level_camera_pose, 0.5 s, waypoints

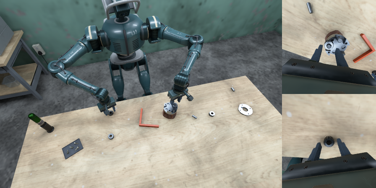R -266 876 508, 0 100 1, -87 0 -49, 52. L 181 785 516, -1 100 1, -91 0 -42, 42. Base. Camera 907, -4 80 60, 100 5 0
R433719377500600501413500451052 L545696379499600501409500458042 B500500500

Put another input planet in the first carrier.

R433722377 L545691379500600501409500458042
